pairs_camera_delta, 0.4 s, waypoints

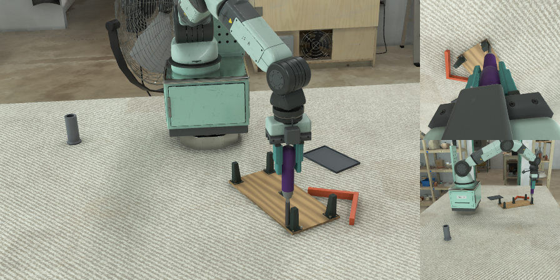R 181 62 1424, 5 90 43, -99 10 -11, 35. Camera 840, -4 -91 -42

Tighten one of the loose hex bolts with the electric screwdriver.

position x=-1 y=+1 z=+1 rotation rx=-0.1 ry=+0.1 rz=+0.1 grip=-35
